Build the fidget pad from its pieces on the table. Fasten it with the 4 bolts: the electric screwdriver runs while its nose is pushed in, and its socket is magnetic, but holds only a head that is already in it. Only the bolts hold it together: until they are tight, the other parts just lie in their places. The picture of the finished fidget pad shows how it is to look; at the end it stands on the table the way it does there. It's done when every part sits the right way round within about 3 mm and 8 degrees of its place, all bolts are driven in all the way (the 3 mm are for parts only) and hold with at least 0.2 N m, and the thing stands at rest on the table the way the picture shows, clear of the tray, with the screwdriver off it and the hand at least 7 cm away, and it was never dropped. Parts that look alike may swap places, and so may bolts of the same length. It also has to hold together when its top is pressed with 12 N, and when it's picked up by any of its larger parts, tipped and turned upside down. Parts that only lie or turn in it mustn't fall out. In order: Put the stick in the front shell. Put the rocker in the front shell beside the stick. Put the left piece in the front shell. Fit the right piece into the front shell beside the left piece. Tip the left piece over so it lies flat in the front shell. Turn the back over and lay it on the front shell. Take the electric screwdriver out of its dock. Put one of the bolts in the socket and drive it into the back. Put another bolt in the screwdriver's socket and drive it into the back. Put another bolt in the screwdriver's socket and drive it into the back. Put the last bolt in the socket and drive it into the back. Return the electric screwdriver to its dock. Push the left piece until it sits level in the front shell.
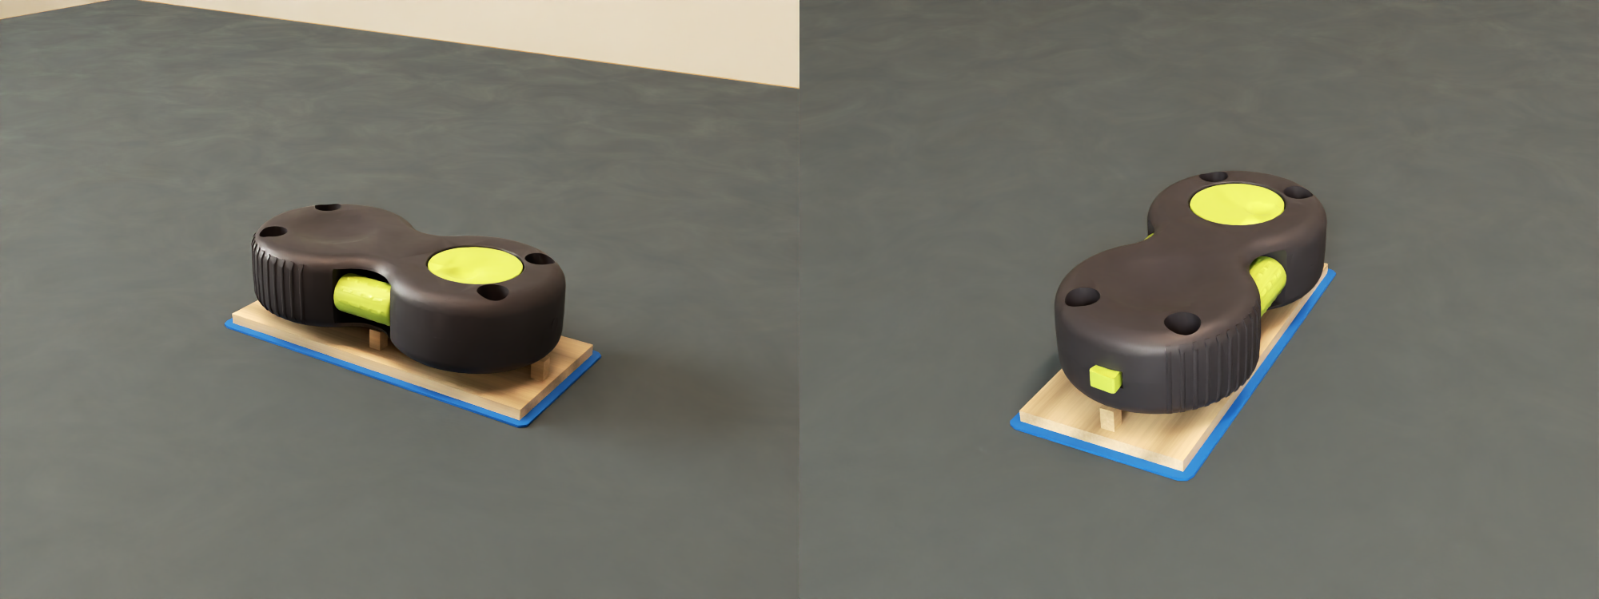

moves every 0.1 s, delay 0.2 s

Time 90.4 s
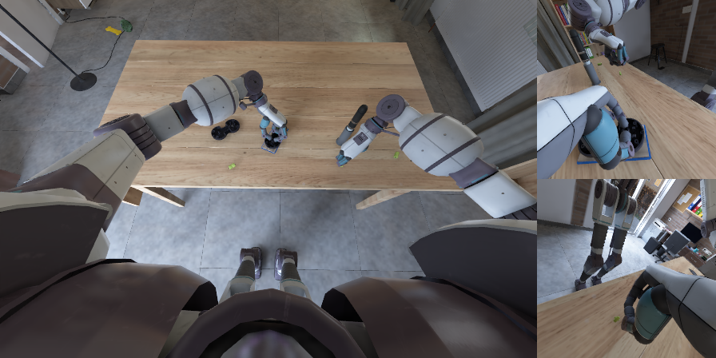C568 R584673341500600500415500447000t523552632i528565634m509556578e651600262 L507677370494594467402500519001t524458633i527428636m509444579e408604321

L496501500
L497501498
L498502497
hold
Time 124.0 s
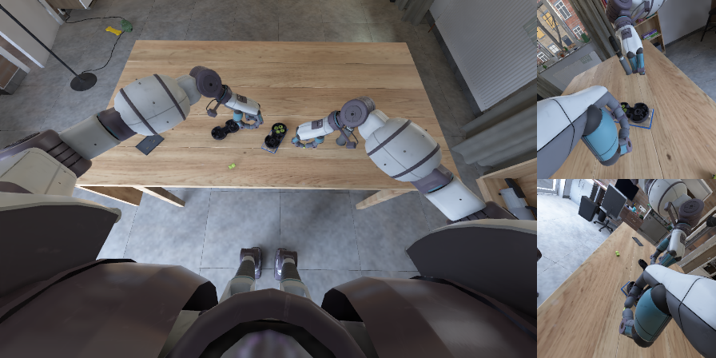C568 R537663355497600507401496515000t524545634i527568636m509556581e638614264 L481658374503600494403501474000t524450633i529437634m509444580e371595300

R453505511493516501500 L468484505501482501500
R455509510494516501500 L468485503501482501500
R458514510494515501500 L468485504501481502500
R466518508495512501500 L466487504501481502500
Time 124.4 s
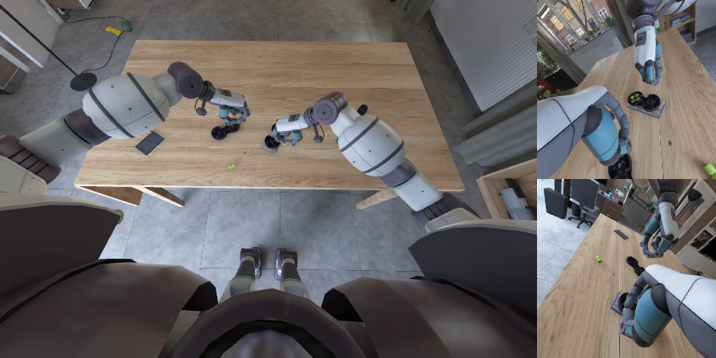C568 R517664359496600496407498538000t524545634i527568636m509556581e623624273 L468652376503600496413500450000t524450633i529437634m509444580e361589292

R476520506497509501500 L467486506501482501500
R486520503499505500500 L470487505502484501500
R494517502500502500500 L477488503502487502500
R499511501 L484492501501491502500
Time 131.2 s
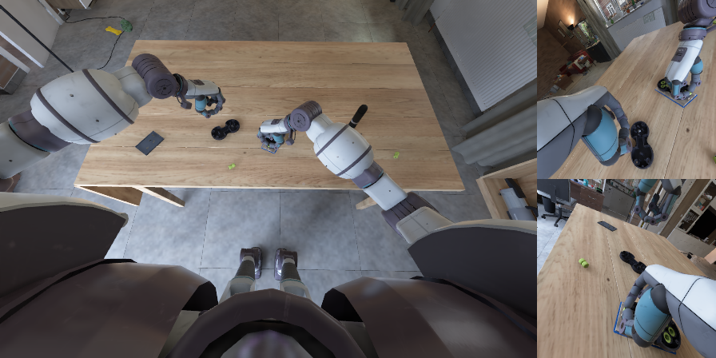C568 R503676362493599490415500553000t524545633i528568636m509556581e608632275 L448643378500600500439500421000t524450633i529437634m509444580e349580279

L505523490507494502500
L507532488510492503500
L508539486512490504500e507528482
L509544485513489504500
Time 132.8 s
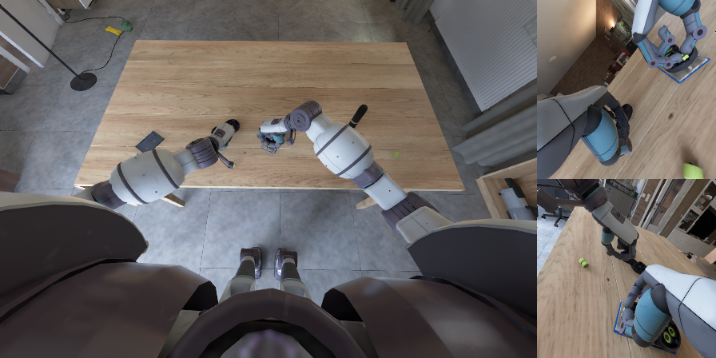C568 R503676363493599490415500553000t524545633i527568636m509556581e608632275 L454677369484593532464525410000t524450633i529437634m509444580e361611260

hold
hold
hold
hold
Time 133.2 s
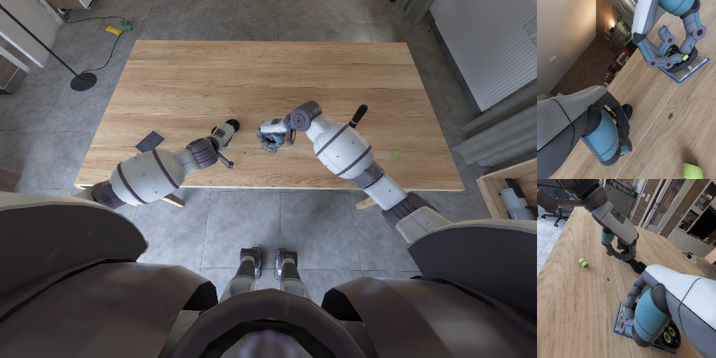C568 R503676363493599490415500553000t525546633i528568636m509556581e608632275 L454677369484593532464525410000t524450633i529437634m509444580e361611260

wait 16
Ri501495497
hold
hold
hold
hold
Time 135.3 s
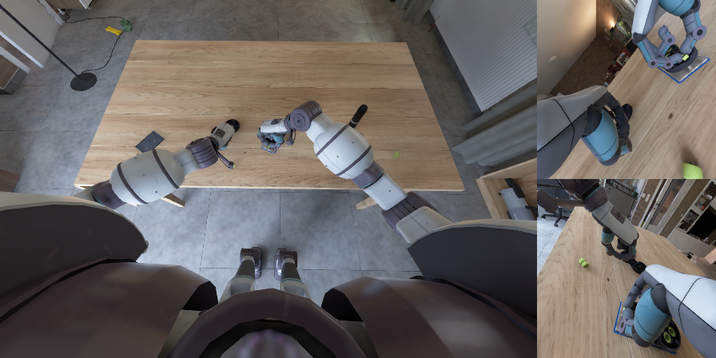C568 R503676363493599490415500553000t525546633i528568636m509556581e608632275 L454677369484593532464525410000t524450633i529437634m509444580e361611260

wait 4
R499501499501501502500
R499503498502501504500
R500504498502500505500
R501503500
R501502501
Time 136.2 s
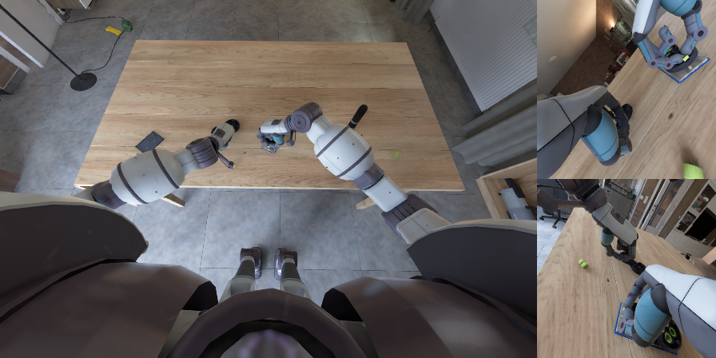C568 R503676362491599491416497553000t525546633i528568636m509556581e608633273 L454677369484593532464525410000t524450633i529437634m509444580e361611260

R501502502
hold
R499501501
R499502500
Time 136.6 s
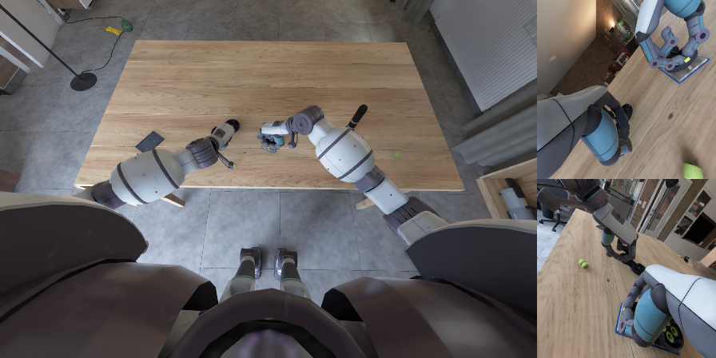C568 R503677363488599492415494553000t525545633i528568636m509556581e609633272 L454677369484593532464525410000t524450633i529437634m509444580e361611260

R499502500
hold
R499501500
hold
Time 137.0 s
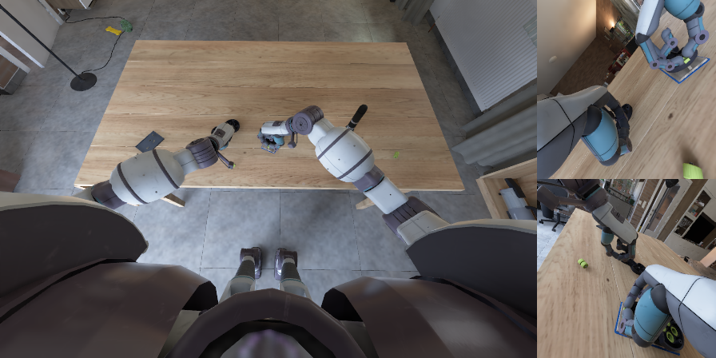C568 R503678363488599492415494553000t525545633i528568636m509556581e608633272 L454677369484593532464525410000t524450633i529437634m509444580e361611260

hold
hold
hold
hold
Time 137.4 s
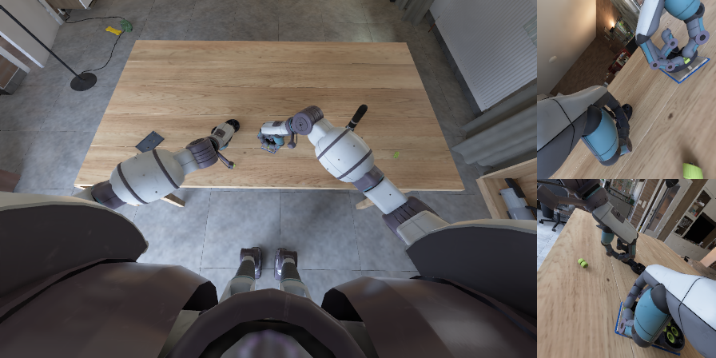C568 R502678363488599492415494553000t525545633i528567636m509556581e608633272 L454677369484593532464525410000t524450633i529437634m509444580e361611260

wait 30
Rt500503499i500497499
Rt500501500i500499500
Rt500499500i500501500
hold
Rt500499500i500502500
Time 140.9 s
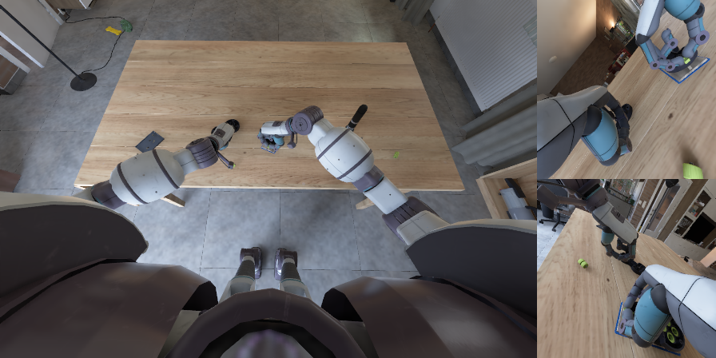C568 R502678363488599492415494553000t524545634i528567636m509556581e608634272 L454677369484593532464525410000t524450633i529437634m509444580e361611260

Rt500498500i500502500
Rt500496500i499505500m500499503
Ri499506500m500499505
Rt500498500m500500507
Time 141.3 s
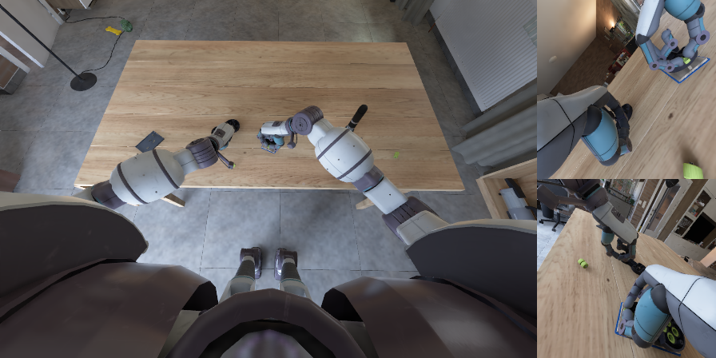C568 R502678363488599492415494553000t524543634i528569636m509556581e608634272 L454677369484593532464525410000t524450633i529437634m509444580e361611260

Rt500501500m500500507
Rm500500506
hold
hold
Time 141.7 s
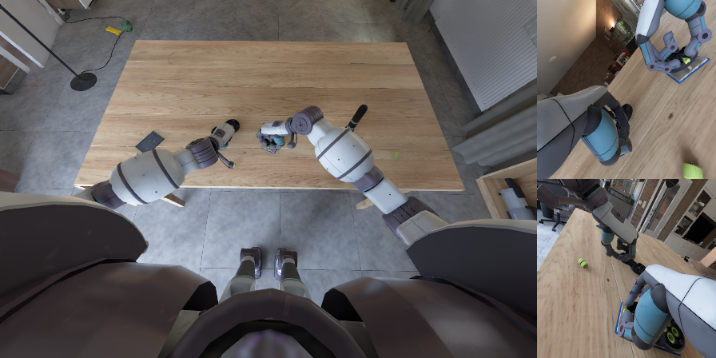C568 R502678363488599492415494553004t524540634i527575636m509555588e608634272 L454677369484593532464525410000t524450633i529437634m509444580e361611260

R501497500m500500501
R501492501
R502483503m500500501
R503478504
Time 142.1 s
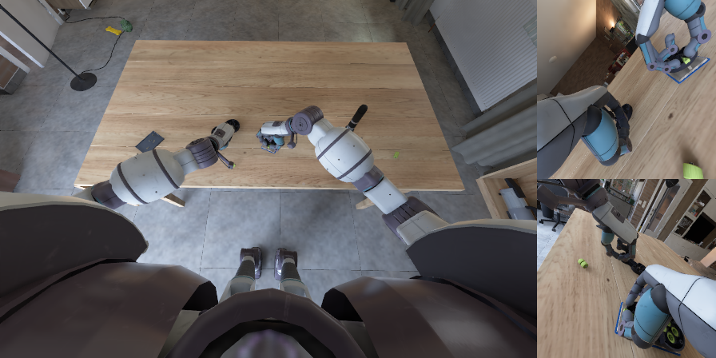C568 R502678363488599492415494553003t524542634i527575636m509555592e608633272 L454677369484593532464525410000t524450633i529437634m509444580e361611260

R504478505
R504483504
R502490503
hold
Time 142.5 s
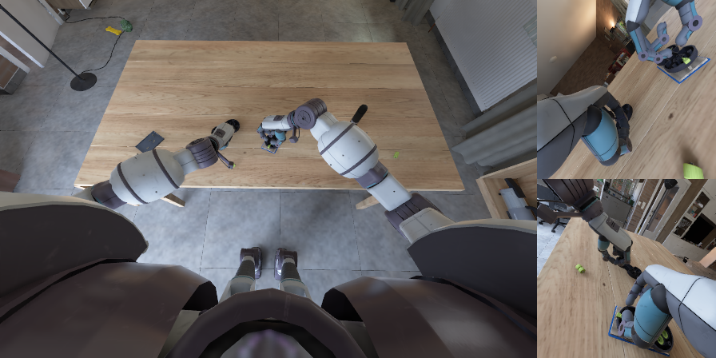C568 R504670364488599493415494553003t524542634i527575636m509554593e610631275 L454677369484593532464525410000t524450633i529437634m509444580e361611260

hold
hold
hold
hold
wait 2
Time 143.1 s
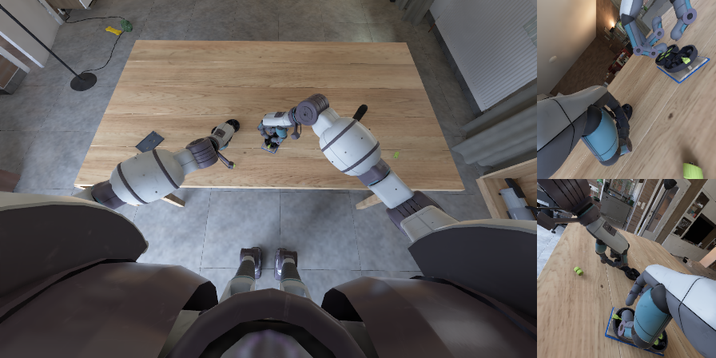C568 R504668365488599492415494553003t524542634i527575636m509554593e610631276 L454677369484593532464525410000t524450633i529437634m509444580e361611260

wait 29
R502497500 L500497499500501500500t502490495i500509495m500500501
R505493500 L499492498500503500500t502495497i500503498m500501506
R512486500501501499500t500498500i500502500 L499482497500506501500t501500499i500497500m500503507e487482505
R519478499501501498500 L500471494500510502500t501506500i499491501m500501507
R526469499502502498500t500497500i500503500 L501459493501514502500t500503501i499496501m500499508
R531462498502502498500 L501451492500517502500t500505501i499495501m500499506
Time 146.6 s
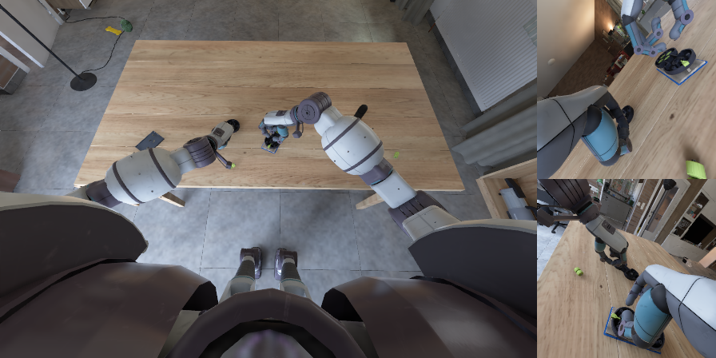C568 R506665365489599493416494553003t524541634i527575636m509554593e612630276 L454674368485593533461525411000t524450633i528435635m509446585e359608260

R534460496502501498500t500498499 L500448493500518503500
R535458497502501497500t500497499i499503499e525482498 L499450493500518503500t500505500i499494500
R536460497501502497500t500498500i499502499 L499460493500519503500t501502500i500498500
R538461498501502497500t500497500i499503499 L499469493499519502500t500504500i499496500
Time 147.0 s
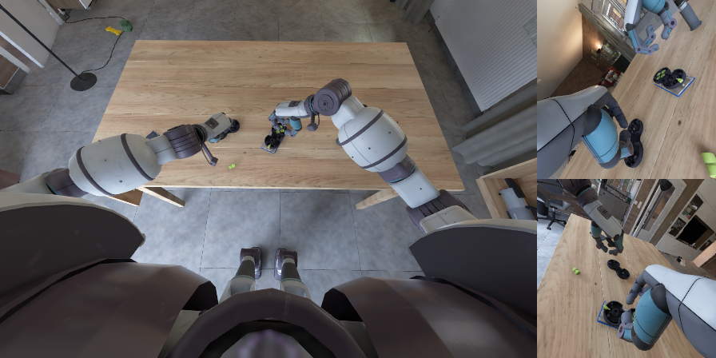C568 R519650364491600497417494555007t524538633i527578636m509554593e622623275 L454655365488592537441524423000t524456633i527428636m509446592e349591263

R541465497502502497500i500502500 L499477492499519502500t500506500i499494500
R543471496503502497500t500497500i500502500 L501481492500520503500t500508501i499492500
R545477496503502497500 L501483491500520503500t500506500
R547480499502502496500 L501482491500519503500
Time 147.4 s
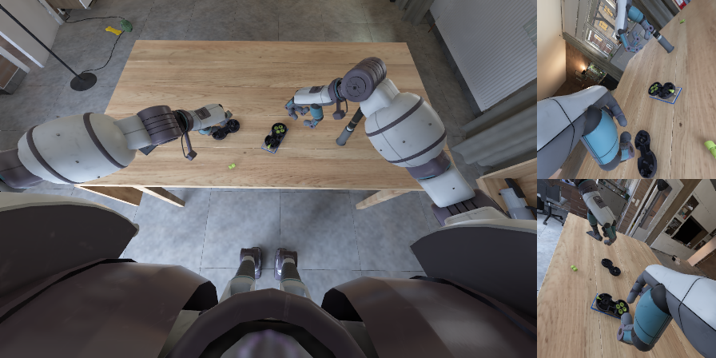C568 R534634363495600500418496557012t524535633i526581635m509554593e634615272 L454641362495592540422521441006t524460633i526423636m509446593e342575265

R548482501502502496500 L501484492500519503500
R549484501503502496500 L501487493500520503500
R551485501503503496500 L501494493499520502500
R552485500503503496500 L500500491499519502500
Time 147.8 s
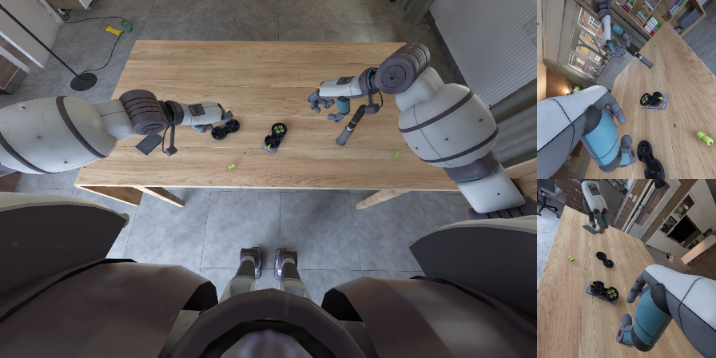C568 R553625363500600505420497560014t524534633i526582635m509554593e646605266 L455634358501591541408517465014t524466633i526417636m509446593e338563266

R552489499503503497500 L500507490500519503500
R550496496503502496500 L500512491500519503500
R549504495503502496500 L502514491500520503500e504501510
R549512496503503496500e518476467 L501516492499520503500
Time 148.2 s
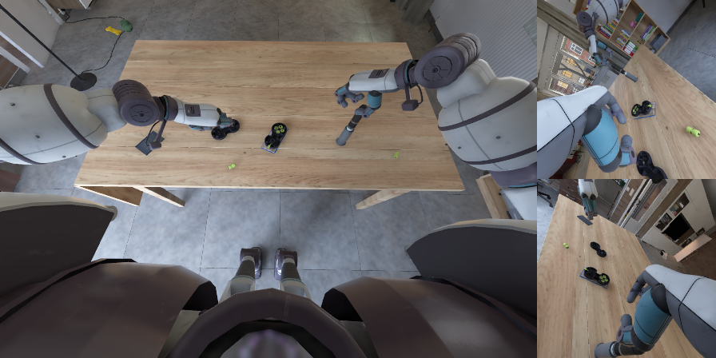C568 R575620363505599509422498563014t524534633i526583635m509554593e657593255 L455634355508591541401513491014t524466633i526417636m509446593e338558267

R550516498504503496500 L501517493500519503500
R549519499504502496500 L502521493500519504500
R550518499504502496500 L502525493500519504500
R551522497503503496500 L500534492500519503500
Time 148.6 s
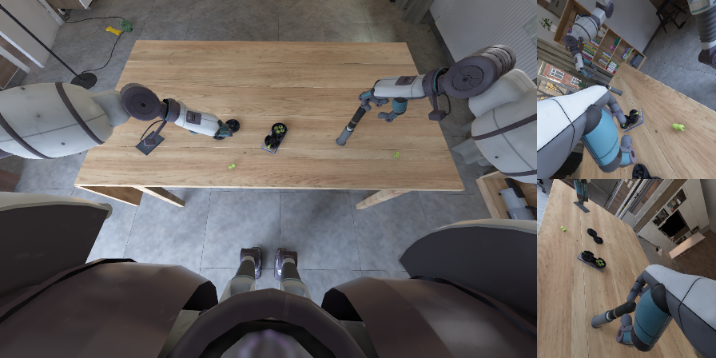C568 R595624362511598514424499565015t524534633i526583635m509554593e665582242 L456640351515591538402509518014t524466633i526417636m509446593e339560270

R551526496503503496500 L498544493500519503500
R547528496503502496500 L499549494500518504500e514523517
R543532496503502497500e503491484 L501550494500517504500
R540536498503502497500 L502546493500516503500
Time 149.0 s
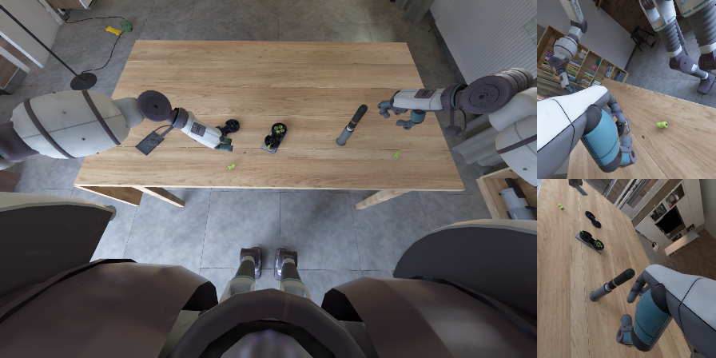C568 R616632362516597518427500568015t524534633i526583635m509554593e670571232 L456653348521592534410504544014t524466633i526417636m509446593e343567275

R537539498503502497500 L502536493500513503500
R534541497503502497500 L501524495500508502500
R532542497502502497500 L500513497500504502500
R532543498502502497500
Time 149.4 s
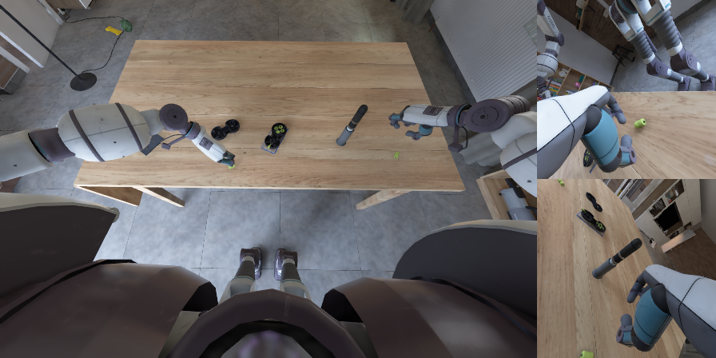C568 R633646361521595521428500570015t524533633i526583635m509554593e671570226 L457672344525593529423501563014t524466633i526417636m509446593e349577281

R531539500502502497500
R528536499502501497500
R522527499502501498500
R514519499
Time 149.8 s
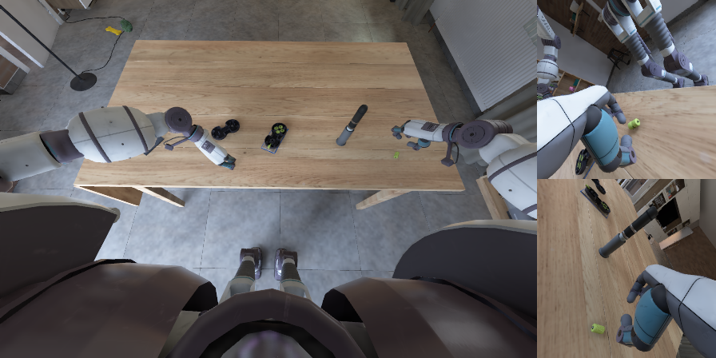C568 R647663360524594524430500572015t524533633i526583635m509554593e668578224 L457675344524593528425500566014t524466633i526417636m509446593e350578282

R507509499501501499500
hold
hold
L500501500
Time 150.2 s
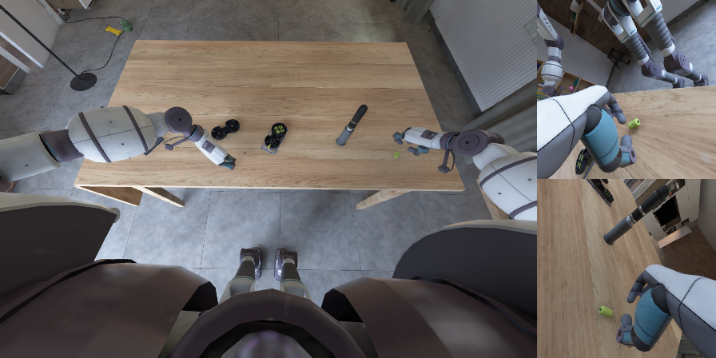C568 R653672360526593525431500572015t524533633i526583635m509554593e666583224 L457675344524593528425500566014t524466633i526417636m509446593e350578282

hold
hold
hold
R500500500
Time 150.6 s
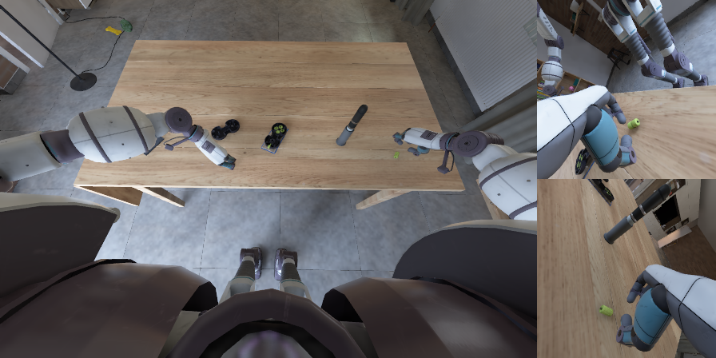C568 R654672360527593525431500572015t524533633i526583635m509554593e666582224 L457675344524593528425500566014t524466633i526417636m509446593e350579282

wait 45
L501500499501501499500
L503500498501502498500
L507500496502505497500
L511501494503508496500
L515501492505510495500
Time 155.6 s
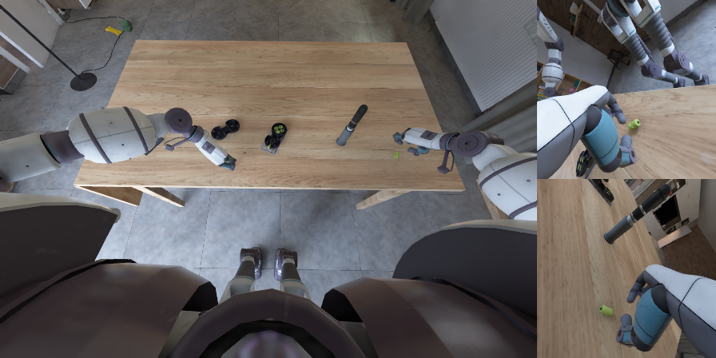C568 R654672360527593525431500572015t524533633i526583635m509554593e666582224 L458675343526592528426500568014t524466633i526417636m509446593e350579282

L517502491505511495500
L517502492505511495500e506506504
L516502493504510495500
L511500496503507496500
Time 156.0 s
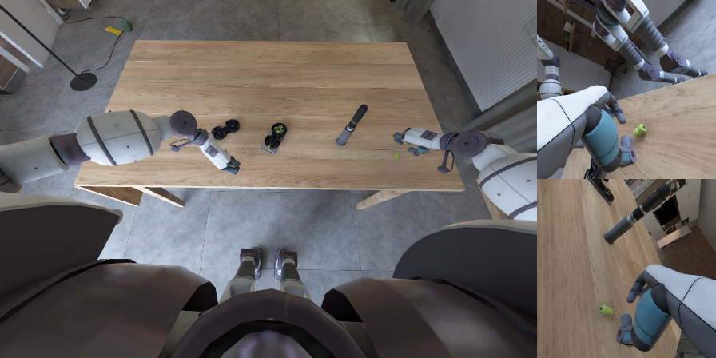C568 R654672360527593525431500572015t524533633i526583635m509554593e666582224 L465676340537588530437500577014t524466633i526417636m509446593e352582283

L507501496502505497500
hold
L502500499
hold
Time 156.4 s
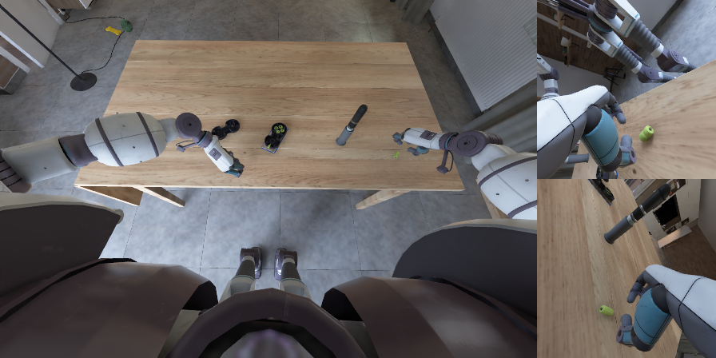C568 R654672360527593525431500572015t524533633i526583635m509554593e666583224 L469676339544585530445500583014t524466633i526417636m509446593e353584284

hold
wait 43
L500499500
L500497501
L499494502500498500500
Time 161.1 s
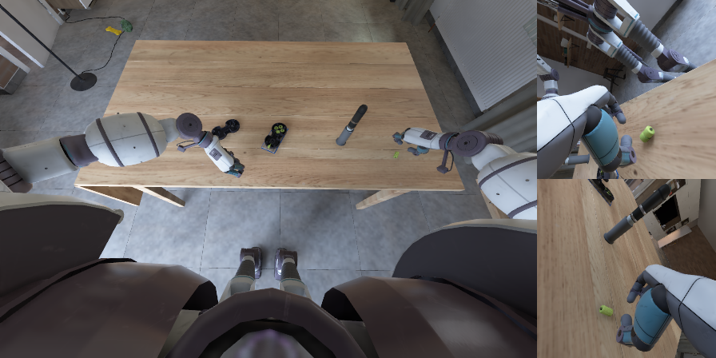C568 R654672360527593525431500572015t524533633i526583635m509554593e666583224 L470676339544585530445500583014t524466633i526417636m509446593e354584284

L499493502500495500500
L498493503500492500500
L496494504500489500500
L496495506500488500500
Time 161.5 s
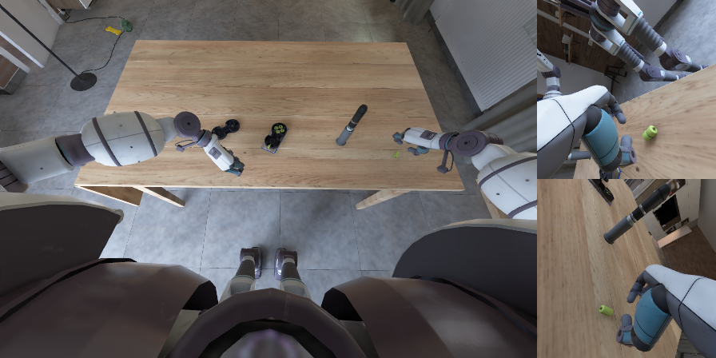C568 R654672360527593525431500572015t524533633i526583635m509554593e666583224 L469674339543585531441500581014t524466633i526417636m509446593e353583283

L496497505500489500500
L497499505500491499500
L497500503500493499500
hold
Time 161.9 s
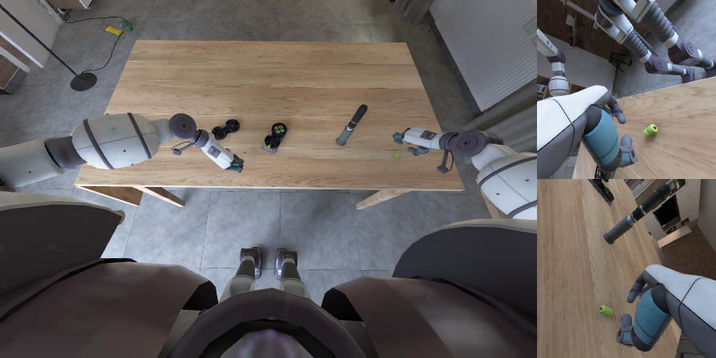C568 R654672360527593525431500572015t524533633i526583635m509554593e666583224 L467672342536585538428500569014t524466633i526417636m509446593e350581280

hold
hold
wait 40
L500500500500500501500
L499501500499500502500
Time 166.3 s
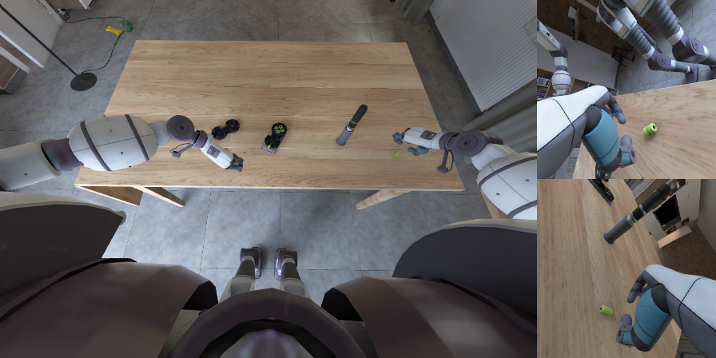C568 R654672360527593525431500572015t524533633i526583635m509554593e666583224 L467672342536585539426500567014t524466633i526417636m509446593e349580279

L498502500497502504500
L498503499494504507500e507499516
L498504499492506510500
L497505499490507513500
